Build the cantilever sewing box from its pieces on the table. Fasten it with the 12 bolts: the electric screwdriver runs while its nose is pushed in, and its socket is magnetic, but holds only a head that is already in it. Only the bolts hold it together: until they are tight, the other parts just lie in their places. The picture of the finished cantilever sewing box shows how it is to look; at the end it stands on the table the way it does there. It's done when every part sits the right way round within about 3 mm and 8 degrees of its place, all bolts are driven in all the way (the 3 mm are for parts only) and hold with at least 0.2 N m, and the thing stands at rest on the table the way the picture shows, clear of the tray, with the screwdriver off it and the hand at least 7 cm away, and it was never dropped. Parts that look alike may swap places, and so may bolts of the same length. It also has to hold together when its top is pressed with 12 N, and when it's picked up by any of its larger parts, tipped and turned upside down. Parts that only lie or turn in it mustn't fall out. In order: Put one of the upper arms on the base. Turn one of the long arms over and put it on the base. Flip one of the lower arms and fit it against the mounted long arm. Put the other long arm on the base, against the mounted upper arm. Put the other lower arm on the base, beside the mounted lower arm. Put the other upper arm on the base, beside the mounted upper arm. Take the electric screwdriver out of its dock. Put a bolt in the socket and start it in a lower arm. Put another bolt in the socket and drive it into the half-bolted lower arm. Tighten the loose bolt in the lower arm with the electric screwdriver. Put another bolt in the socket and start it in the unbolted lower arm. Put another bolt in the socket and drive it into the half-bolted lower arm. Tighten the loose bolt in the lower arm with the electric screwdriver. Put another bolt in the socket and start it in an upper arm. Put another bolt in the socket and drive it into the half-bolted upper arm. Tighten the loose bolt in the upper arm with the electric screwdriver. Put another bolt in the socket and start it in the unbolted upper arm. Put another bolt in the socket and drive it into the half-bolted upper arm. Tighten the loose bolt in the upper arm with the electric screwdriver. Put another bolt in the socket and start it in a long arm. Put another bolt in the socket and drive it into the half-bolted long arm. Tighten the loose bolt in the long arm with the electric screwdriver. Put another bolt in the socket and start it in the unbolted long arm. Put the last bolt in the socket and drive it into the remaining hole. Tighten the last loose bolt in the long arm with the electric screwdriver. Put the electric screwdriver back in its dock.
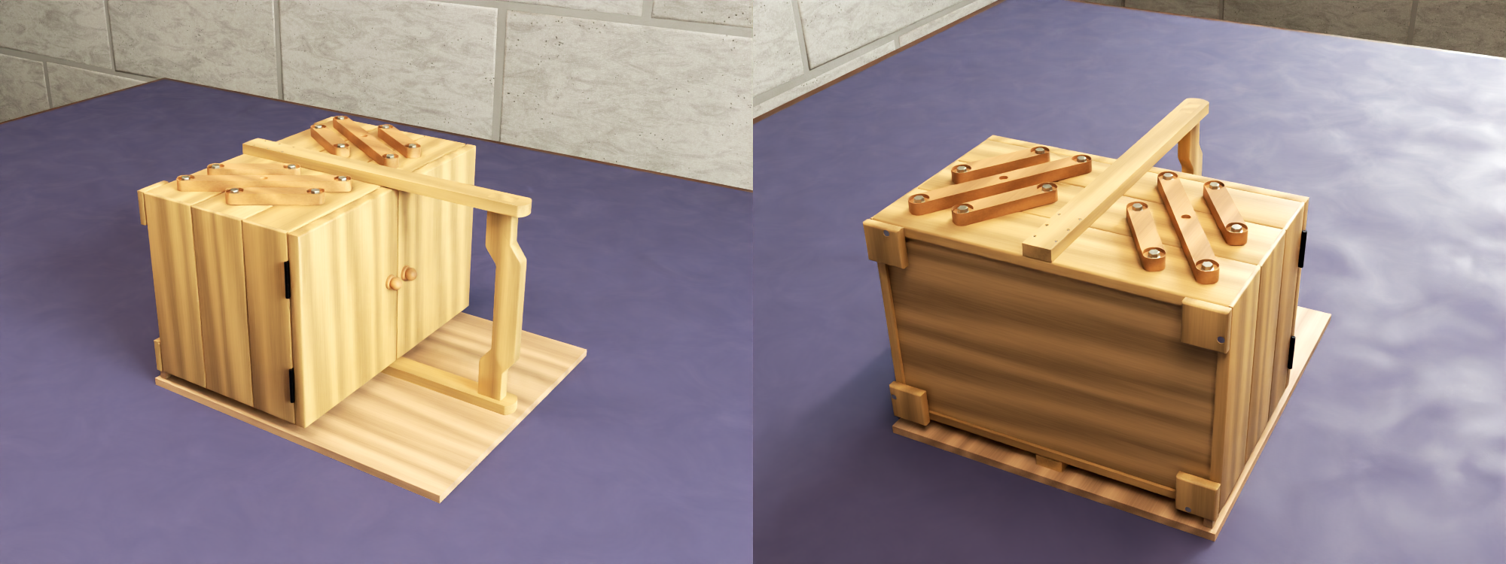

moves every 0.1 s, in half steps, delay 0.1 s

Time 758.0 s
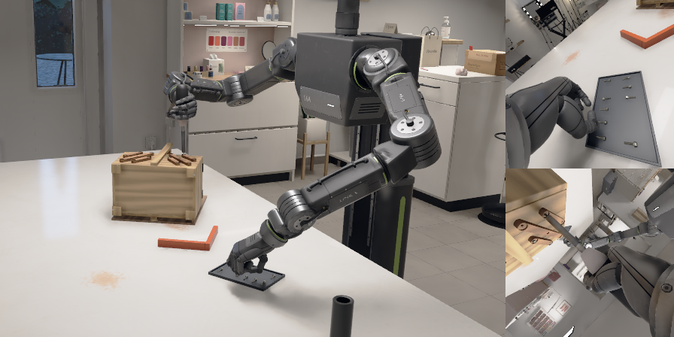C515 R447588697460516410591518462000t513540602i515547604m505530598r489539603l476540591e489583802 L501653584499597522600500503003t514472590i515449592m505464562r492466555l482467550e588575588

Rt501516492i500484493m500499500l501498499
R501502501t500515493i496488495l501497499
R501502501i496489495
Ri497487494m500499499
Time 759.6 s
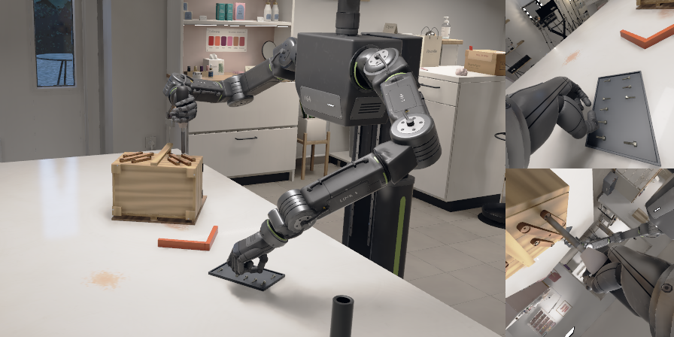C515 R447589697460516410591518462000t513540602i518546604m504530599r489539603l476539591e489584802 L501653584499597522600500503003t514472590i515449592m505464562r492466555l482467550e588575588

R501504501
hold
hold
Rl503498499
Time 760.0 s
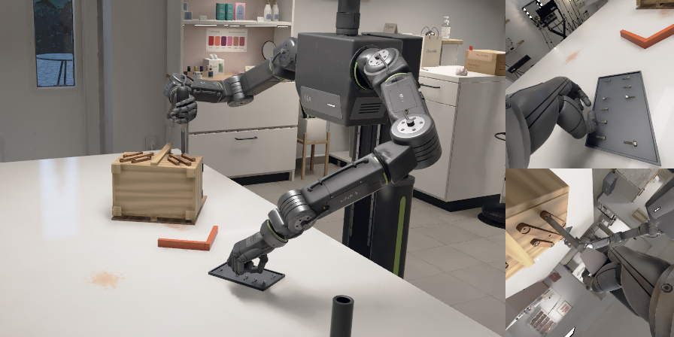C515 R447589697460516410591518462000t513540602i519545604m504530599r489539603l476539591e489584802 L501653584499597522600500503003t514472590i515449592m505464562r492466555l482467550e588575588

Rt502516493
R501504501
hold
hold
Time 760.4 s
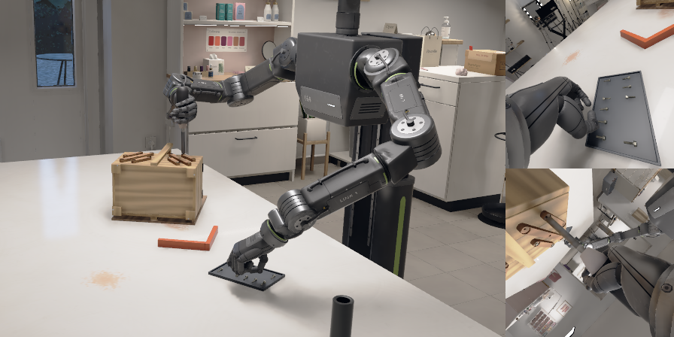C515 R447589697460516410591518462000t514540602i519545604m504530599r489539603l477539591e489584802 L501653584499597522600500503003t514472590i515449592m505464562r492466555l482467550e588575588

hold
Ri497486493
Rl503498499
hold
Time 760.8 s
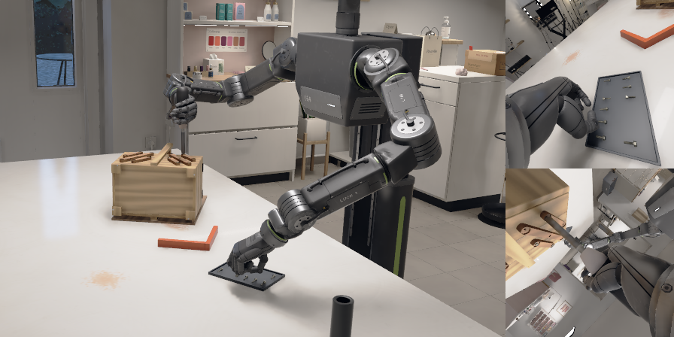C515 R447589697460516410591517462000t514540602i522544603m504529599r489539603l478539591e489584802 L501653584499597522600500503003t514472590i515449592m505464562r492466555l482467550e588575588

R500504503
hold
Rl502497498
Rt502516492
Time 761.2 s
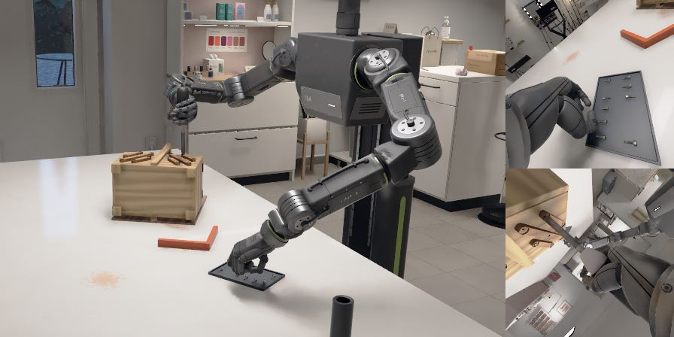C515 R447589697460516410591517462000t514540602i522543603m504529598r489539603l479538590e489584802 L501653584499597522600500503003t514472590i515449592m505464562r492466555l482467550e588575588

Rl502498499
R498504504t502516493i494487494m500499499l501499500
R498506504t502515494i494487493
hold
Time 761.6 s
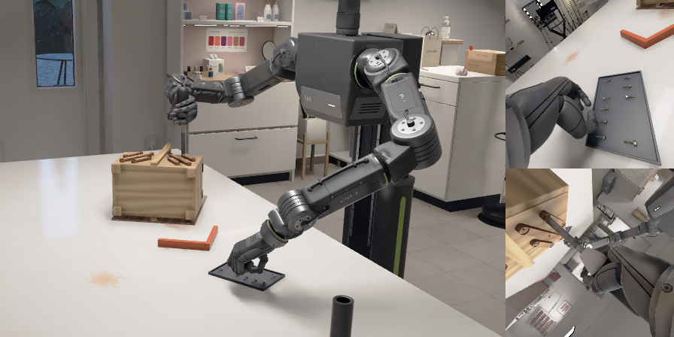C515 R447590697459516410591517462000t513540601i519545603m504529598r489539603l478538590e489584802 L501653584499597522600500503003t514472590i515449592m505464562r492466555l482467550e588575588

Rt504516493i497487494
Rt505517492
R501500501
R501498501l502499499
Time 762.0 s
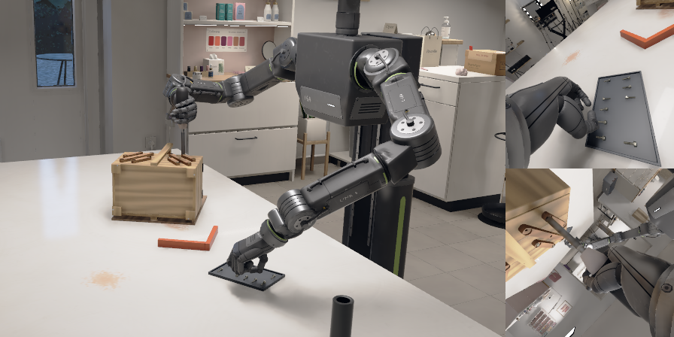C515 R447590697460517410591518462000t513540602i517546604m504529598r489539603l478538590e489584802 L501653584499597522600500503003t514472590i515449592m505464562r492466555l482467550e588575588

R501496501
R501494501l501499499
hold
hold
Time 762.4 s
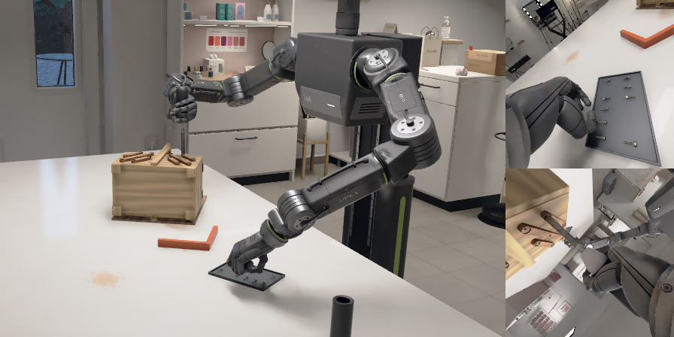C515 R447589697460516410591518462000t513540602i517546604m504529598r489539603l478538590e489584802 L501653584499597522600500503003t514472590i515449592m505464562r492466555l482467550e588575588

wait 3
Ri499485493l500500501
hold
R504496502l500499500
R504494502
R501490501
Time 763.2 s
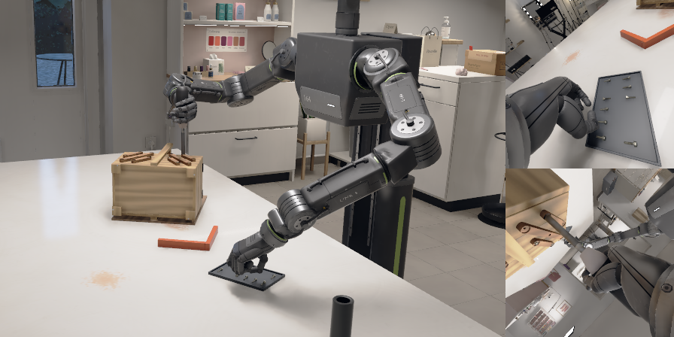C515 R447589697460516410591518462000t514540601i519545604m504529598r489539603l477539591e489584802 L501653584499597522600500503003t514472590i515449592m505464562r492466555l482467550e588575588

R501490501i497485492l501498499
hold
Rt504516493i497485492
hold
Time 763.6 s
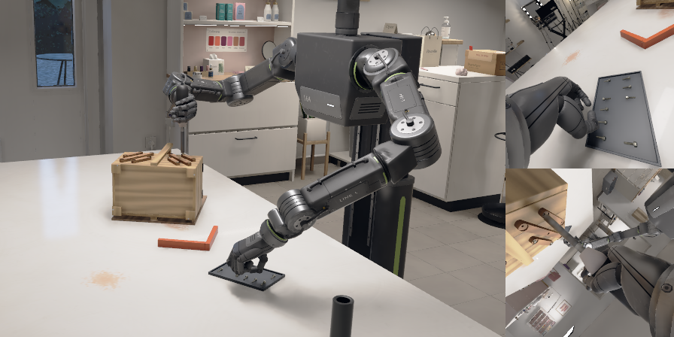C515 R447588697460516410591518462000t514540601i520544603m504529598r489539603l478538590e489583802 L501653584499597522600500503003t514472590i515449592m505464562r492466555l482467550e588575588

hold
Rt505518491i499486494
Ri500486494
Rl500499500
Rt505517492m500499500
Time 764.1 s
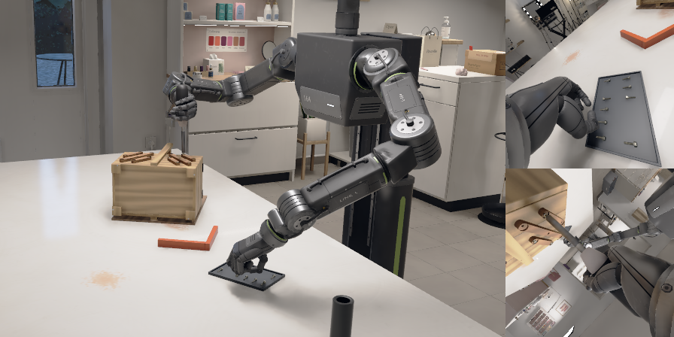C515 R447588697460516410591518462000t514541601i517547604m504529598r489539603l477538590e489583802 L501653584499597522600500503003t514472590i515449592m505464562r492466555l482467550e588575588

Rt505516492i499484492
hold
hold
Ri500485493
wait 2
Rt504516492
hold
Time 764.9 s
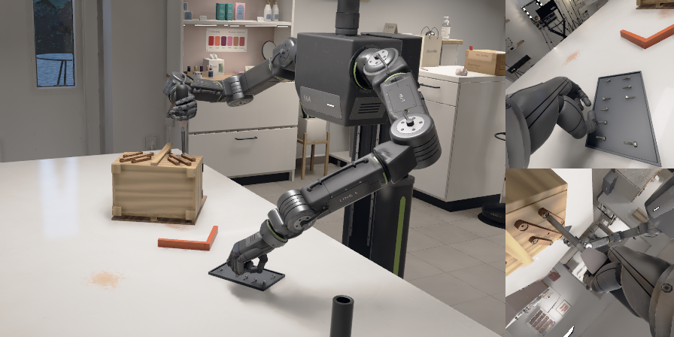C515 R447588697460516410591518462000t514541601i515547604m504530599r489539603l477539591e489583802 L501653584499597522600500503003t514472590i515449592m505464562r492466555l482467550e588575588

hold
Rl500499499
hold
hold
Rl499499500
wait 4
Rm500498498
hold
Rm500499499
hold
Rt504516493
hold
hold
Rt504516492l499499500
Rt504517492
hold
hold
Rt503516492
hold
Rl499498499
hold
Rm500499500
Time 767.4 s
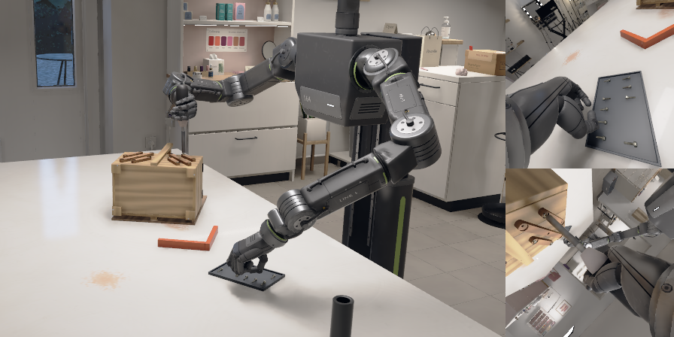C515 R447588697460516410591518462000t513541601i515547604m504530599r489539603l476540590e489583802 L501653584499597522600500503003t514472590i515449592m505464562r492466555l482467550e588575588

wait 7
Rm500498499
hold
Ri501484493l498499500
hold
hold
Rt501514493i494489494l499497499
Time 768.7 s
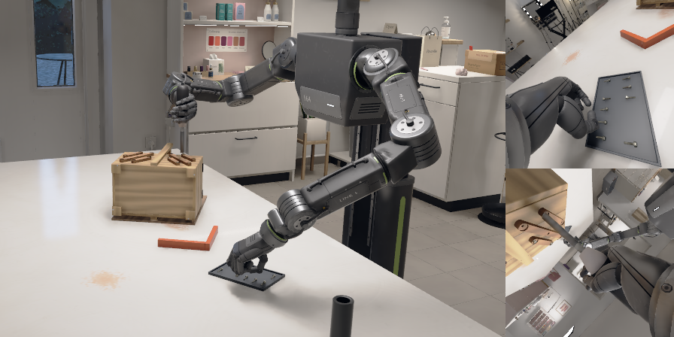C515 R447588697460516410591518462000t515541601i523543603m504529599r489539603l476541591e489583802 L501653584499597522600500503003t514472590i515449592m505464562r492466555l482467550e588575588

Rl499497499
Ri495488494l500496499
Rt504514494l500497499
Ri502484493
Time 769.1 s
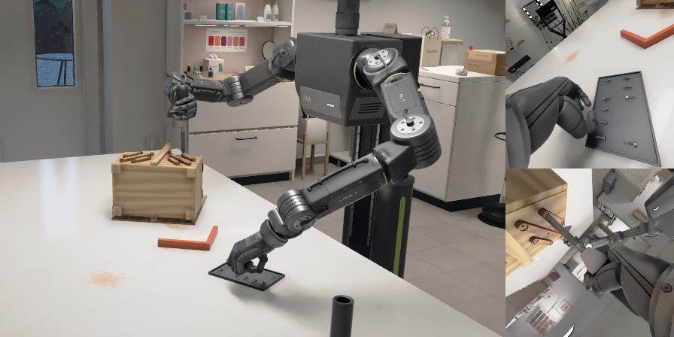C515 R447588697460516410591518462000t513540601i514547604m504529599r489539603l477539590e489583802 L501653584499597522600500503003t514472590i515449592m505464562r492466555l482467550e588575588

Rt504515493l499498500
Rl499499500
Rt503516492
Rl499498499
Rt503516493
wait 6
Rl498499500
hold
Rm500499499
hold
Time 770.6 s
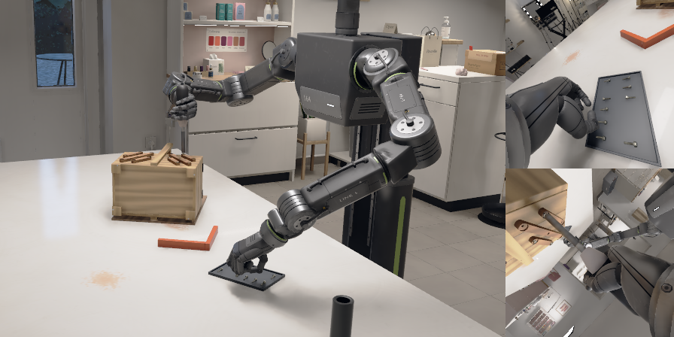C515 R447588697460516410591518462000t513540602i515547604m504529598r489539603l476541591e489583802 L501653584499597522600500503002t514472590i515449592m505464562r492466555l482467550e588575588

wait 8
Rl499497499
hold
hold
hold
hold
Li500501500
L503500503497504500500t501498500i501503499
L500500506493512501500t501496499i501505498m500500498r500500498l500500498
Rt503516492 L500502508489522503500t501495498i501505497m500500497l501500498
L498504513482532504500i500504498r500500497
Ri502483492 L501506516479540504500t500497499m500500497l501499498
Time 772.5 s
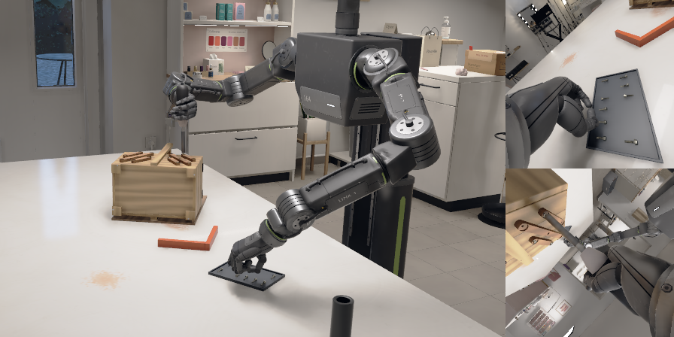C515 R447588697460516410591518462000t513541601i515547604m504529598r489539603l476541591e489583802 L501654584500599517600501493000t515467589i516454589m505464559r492466553l483467548e587576588

L500506517476542504500m500500497r500500498l500500498
Rt502515493 L501508516477540505500t500498500i500502500r500500498l500500498
Ri500485493 L500508514479538504500t500497499i500503500m500500497r500500498l500500498
L501510510486528502500r500500498
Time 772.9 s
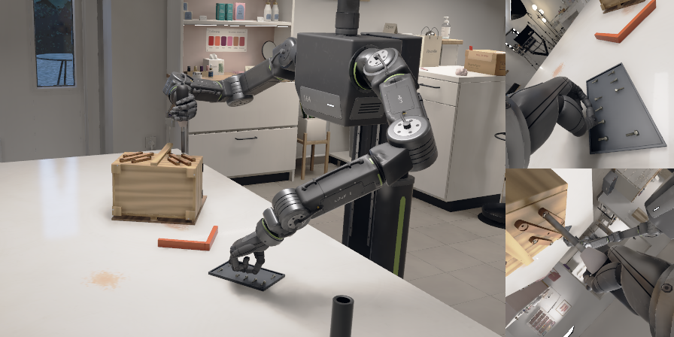C515 R447588697460516410591518462000t513541601i517546604m504529599r489539603l476541591e489583802 L500655587500600504595501470000t515465589i516455590m505464556r492466551l482467545e586577588

L501510507490516501500t500497499i500503499r500500498l500499498
L501512504496508501500t501496499m500499499r500499498
L500510503i501503499m500499499
L503508503m500499499l500499499
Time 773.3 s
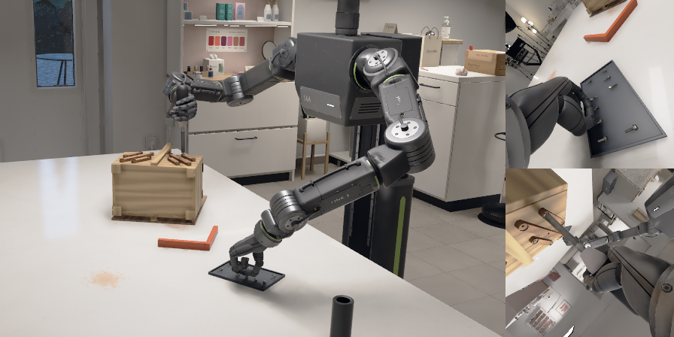C515 R447588697460516410591518462000t513541601i517546604m504529599r489539603l476541591e489583802 L500657587500600500593500463000t515465589i516456590m505463554r492466548l482466544e585578589

Rl499498499 L505504506i501504498m500499499r499499499
L508500509t500496498
L510498513
Rt503514493l499498500 L511498514r500499499
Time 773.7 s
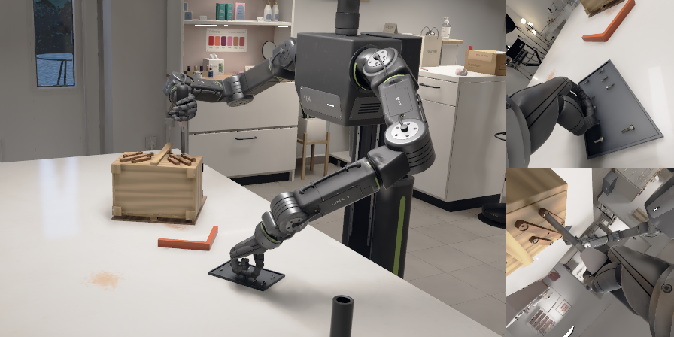C515 R447588697460516410591518462000t513541601i517546604m504529599r489539603l476540590e489583802 L501658588500600500593500463000t515465589i516456591m505462553r491465547l482465543e586578589

L511498517
L512500516
L512500516
L511500514
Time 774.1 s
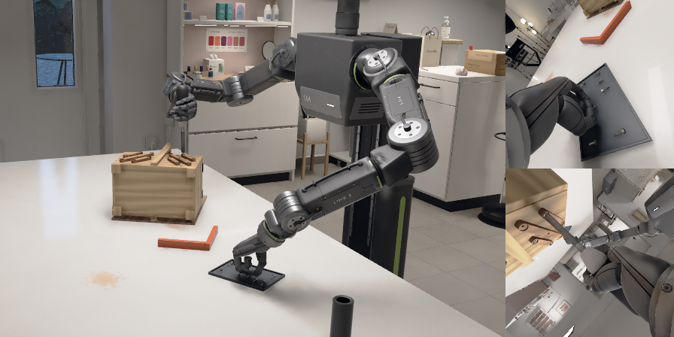C515 R447588697460516410591518462000t513541601i517546604m504529599r489539603l476541591e489583802 L503658591499600500593500463000t515465589i516456591m505462553r492464547l482465543e588578589

L511498514
L508496512
L505492506
Rl500497499 L501488501
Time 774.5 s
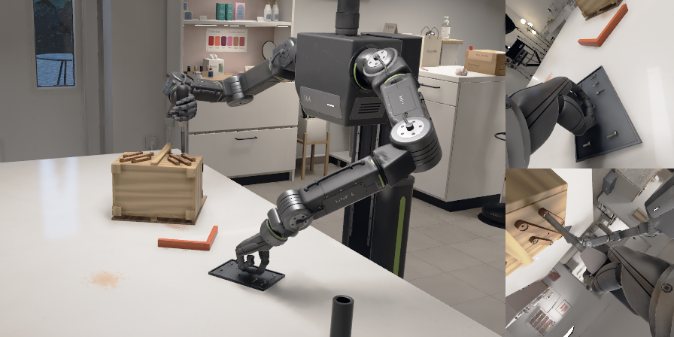C515 R447588697460516410591518462000t513541601i517546604m504529599r489539603l476541591e489583802 L504658593500600500593500463000t515465589i516456591m505462553r492464547l482465543e589577588

L501486499
L501488499
hold
hold
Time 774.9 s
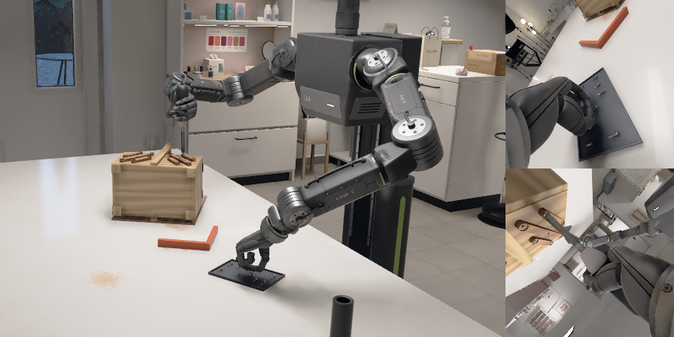C515 R447588697460516410591518462000t513541601i517546604m504529599r489539603l477540590e489583802 L504656592500600500593500463000t515465589i516456591m505462553r492464547l482465543e589576588

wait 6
L500494500
L501490499501498499500
L502486496506494497500t500498499i500503499m500501502r500500501l500500501
L500486494511490497500t500501500i500499500m500500505r500501503l500501503
